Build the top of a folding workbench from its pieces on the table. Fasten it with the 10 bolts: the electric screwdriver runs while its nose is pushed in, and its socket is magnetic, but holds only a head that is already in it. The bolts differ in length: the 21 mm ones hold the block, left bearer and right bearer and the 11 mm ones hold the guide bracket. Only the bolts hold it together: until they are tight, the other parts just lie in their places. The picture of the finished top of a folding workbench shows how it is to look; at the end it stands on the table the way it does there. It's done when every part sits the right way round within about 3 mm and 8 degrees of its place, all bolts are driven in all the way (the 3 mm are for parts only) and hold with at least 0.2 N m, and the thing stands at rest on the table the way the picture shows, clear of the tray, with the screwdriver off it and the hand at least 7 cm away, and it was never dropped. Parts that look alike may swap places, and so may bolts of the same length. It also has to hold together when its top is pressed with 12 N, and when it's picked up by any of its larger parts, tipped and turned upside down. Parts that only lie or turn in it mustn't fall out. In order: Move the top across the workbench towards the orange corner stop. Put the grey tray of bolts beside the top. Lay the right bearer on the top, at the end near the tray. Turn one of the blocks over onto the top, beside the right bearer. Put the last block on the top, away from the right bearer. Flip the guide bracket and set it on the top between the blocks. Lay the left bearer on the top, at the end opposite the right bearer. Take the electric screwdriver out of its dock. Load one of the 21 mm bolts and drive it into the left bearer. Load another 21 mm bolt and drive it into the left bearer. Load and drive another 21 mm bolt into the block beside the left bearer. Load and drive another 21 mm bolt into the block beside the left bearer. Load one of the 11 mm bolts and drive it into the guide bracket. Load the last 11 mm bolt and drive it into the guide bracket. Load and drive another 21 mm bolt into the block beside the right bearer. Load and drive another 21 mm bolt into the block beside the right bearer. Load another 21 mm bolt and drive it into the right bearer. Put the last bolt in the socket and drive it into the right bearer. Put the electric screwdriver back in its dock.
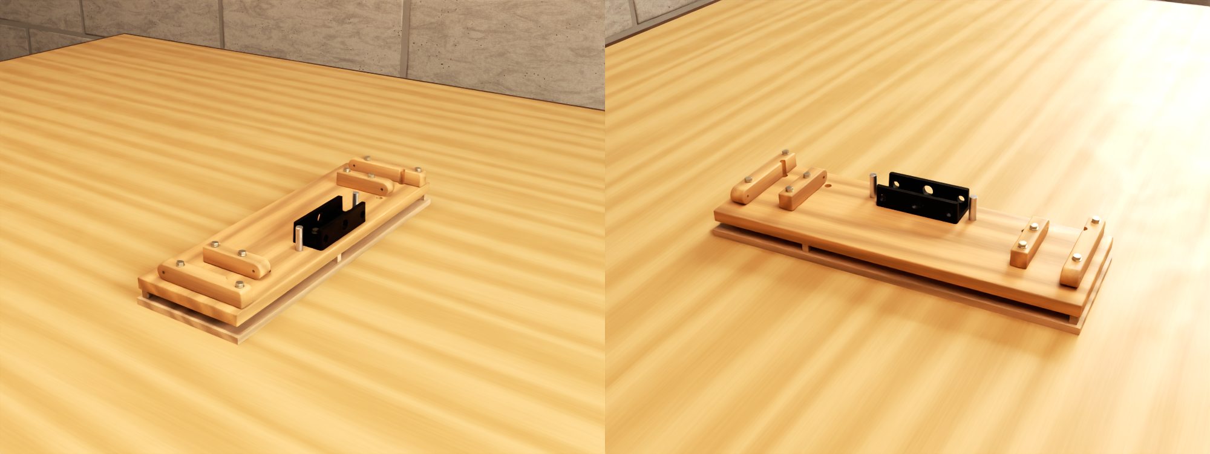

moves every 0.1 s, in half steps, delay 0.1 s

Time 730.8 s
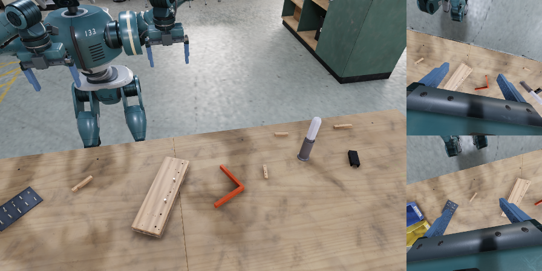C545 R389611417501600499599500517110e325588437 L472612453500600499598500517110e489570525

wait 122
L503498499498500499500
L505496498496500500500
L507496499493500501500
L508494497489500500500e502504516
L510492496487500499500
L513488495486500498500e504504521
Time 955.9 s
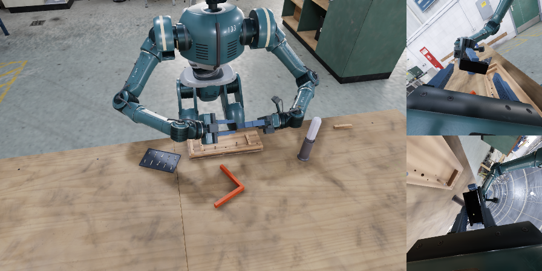C545 R529667431590524536491429570029e421658458 L537667433402500482488570570090e622668511

L500500500
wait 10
R500500500499500502500 L502498501
R500502500494500508500 L507494503503500497500
R499504502489498515500 L519484506509500493503
R497510501484496528500 L536470508516500487500
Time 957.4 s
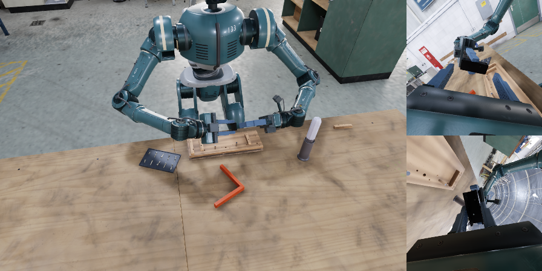C545 R529667431588531536494432573029e421655457 L539665434402503482489569572092e624665511

R497516501478494541500 L547456511522498483496
R496518500469492552500e515440459 L559448514528496479500
R493518501468490556500 L564446518531496478495
R494514500474490547500e524416458 L556454517526496480500
R496510500480492537500e520380458 L544464514520496484500
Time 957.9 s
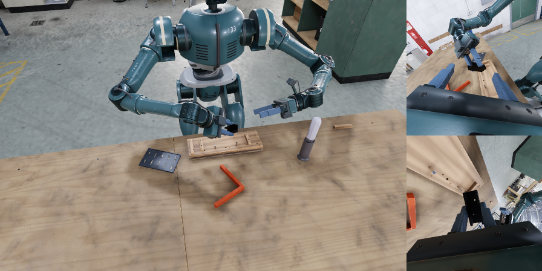C545 R528672432564571529513453587029e425639447 L553653437405524482497551586087e637647515

R494508500482492532500e524358464 L537470511516496487500e520454510
R492508499482492532500e541352474 L539468510518496488500
R493510497478488541500e574340483 L550460515522494483503e518450514
R488516497474484552500e608340496 L563458520526492479500
R484518496473480558500e627366512 L575464523530490476500
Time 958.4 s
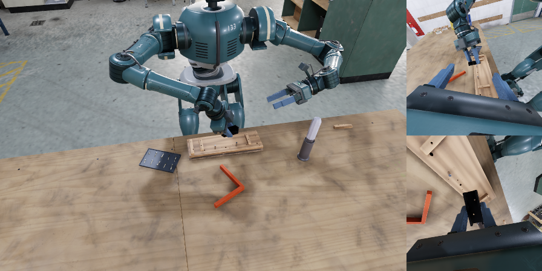C545 R526676431532593518516476596029e441600441 L566644441410542484499534594090e642635519

R483510495473476560500e634398522 L584466522530486476495
R484514496475472559500 L591484525530484476500
R490516498479466554500 L599496527528484475495
R494524500487466547500 L601504527529484473500
R496530500492470536500 L603504528527482472500
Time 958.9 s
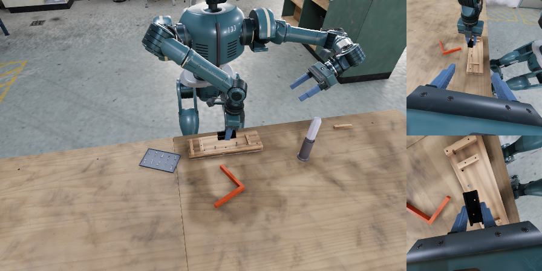C545 R523680430481598499495500600029e471587445 L590639448425565486489509599084e645625526

R497534501497478523500 L606508527526480474500
R499534502499486513500 L606512527524478473500
R501528503500492504500 L599520527524478473500
R502520501 L591530527522478473503
R500510500 L583548524522476473500
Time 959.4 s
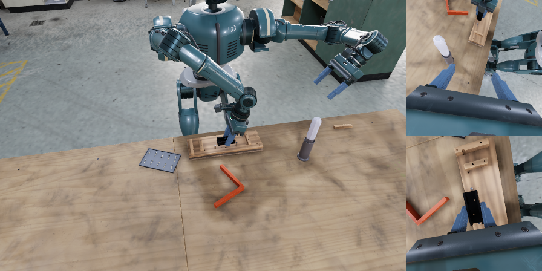C545 R522688431470595495483500599029e479592446 L617643455445583490470492595086e645621532

L576566521521476472495
L569578521519474471500
L568582520517474470500
L568584518515474469500
L569584516512472471500
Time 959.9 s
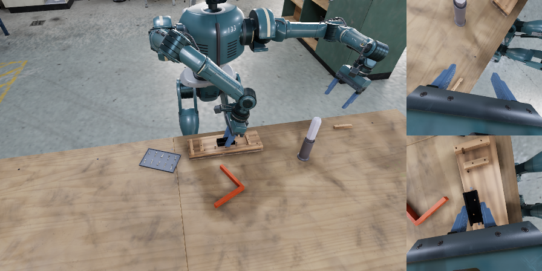C545 R522688431470595495483500599029e479592446 L636663460470595495446487583081e645620538

L569580516512470471500
L568576518511472470500
L561570515507474473503
L553564514506478476500
L538548512505484483500
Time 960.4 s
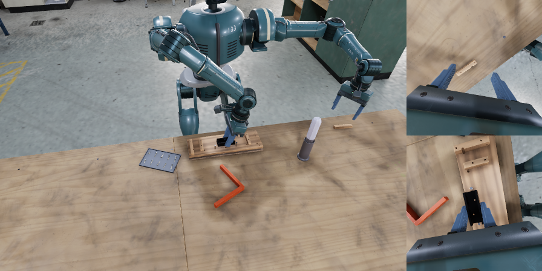C545 R522688431470595495483500599029e479592446 L652683464495600499425497566084e645620539

L523530507503490488496
L511512505500494494500
L504504502
hold
hold
hold
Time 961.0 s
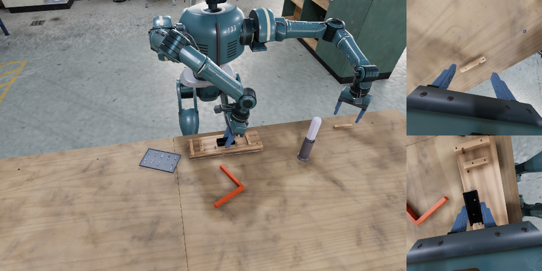C545 R522688431470595495483500599029e479592446 L656687466500600500422500562080e645621539

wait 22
R500504500
R503510499500502500500
R503518499
R500522500
R500522500
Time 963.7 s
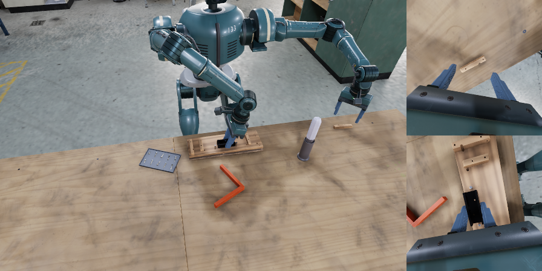C545 R523691430470595495484500599029e480594445 L656687465500600500422500562080e645621539

R500520500
R500516500
R500512500
R502508501
hold
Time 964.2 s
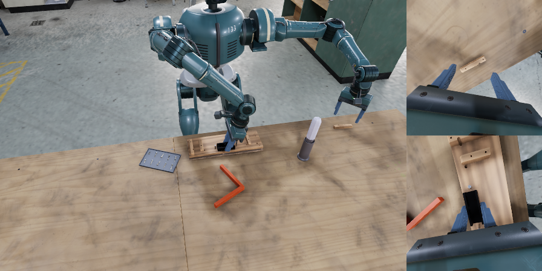C545 R523695431470595495484500599029e481597445 L656687466501600500422500562080e645621539

R500504500
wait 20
R500502500500500500515
R500502500500500500514
R500498500
R498490504
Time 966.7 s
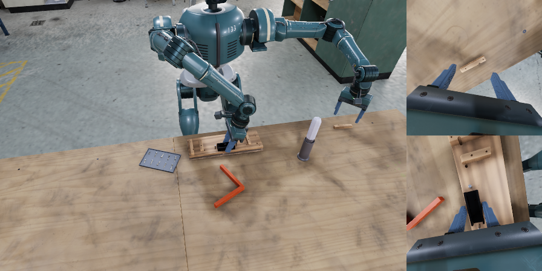C545 R523695430470595495484500599043e481597445 L656687465500600500422500562080e645621539

R499480502
R500470500
R501466498
R501466498
R500476500
